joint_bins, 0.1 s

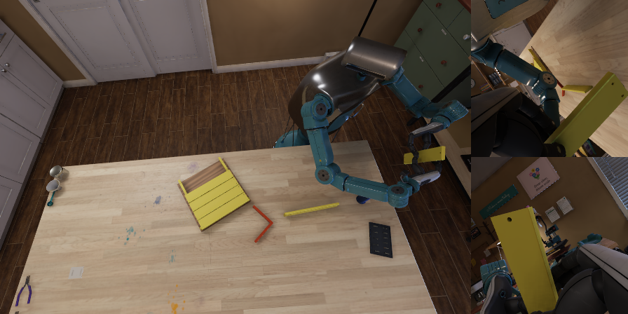R joints 68 20 -25 79 117 -74 20, 545 -40 311, -62 77 -15, 75 64 19, 35, tips 15 22 124, 21 72 125, 5 72 126. L joints 67 22 -30 112 89 -74 -104, 518 -8 280, 66 -68 -32, 75 64 17, 5, tips 15 -36 124, 21 -56 125, 4 -55 126. Torso joints 188. Base. Camera 473 -873 1157, -41 21 -89, 55 83 -6

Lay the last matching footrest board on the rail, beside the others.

128 128 128 127 128 128 128 95 128 128 128 128 128 128 128 128 128 128 128 128 128 128 128 128 0 128 128 128 128 128 128 128 128 128 128 128 128 128
